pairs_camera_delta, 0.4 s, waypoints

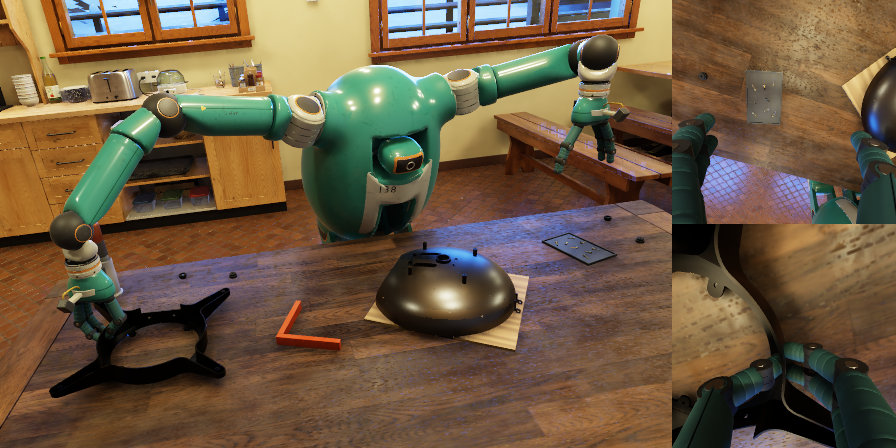R -469 225 987, 7 91 41, -99 1 15, 0, tips 0 -5 142, 12 6 144, -12 6 144. L 564 -143 1100, 7 91 41, -91 22 -34, 126, tips 0 74 146, 12 -73 147, -12 -73 147. Base. Camera 614, -8 -91 -41

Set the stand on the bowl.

R: position x=+16 y=-71 z=-34 rotation rx=-0.1 ry=+0.0 rz=-0.3 thumb thumb_x=+0 thumb_y=+23 thumb_z=-15 index index_x=+0 index_y=-18 index_z=-9 middle middle_x=+0 middle_y=-19 middle_z=-10 | L: position x=+13 y=-20 z=-11 rotation rx=-2.2 ry=-2.0 rz=+1.3 grip=-58 thumb thumb_x=+0 thumb_y=-36 thumb_z=+6 index index_x=+0 index_y=+27 index_z=+6 middle middle_x=+0 middle_y=+27 middle_z=+6 | base forward=+0 left=+0 turn_left=+0.0
